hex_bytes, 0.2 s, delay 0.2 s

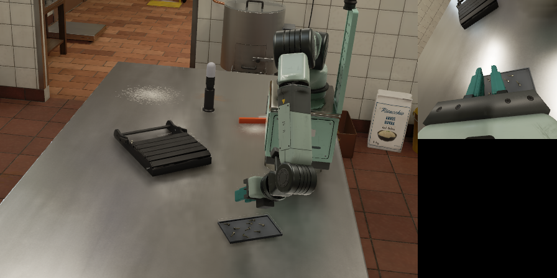R 137 779 1326, -46 62 64, 89 27 37, 20. Camera 874, 3 42 91, 100 -6 0

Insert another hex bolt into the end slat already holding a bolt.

6BD90E7B68D086E611CA7
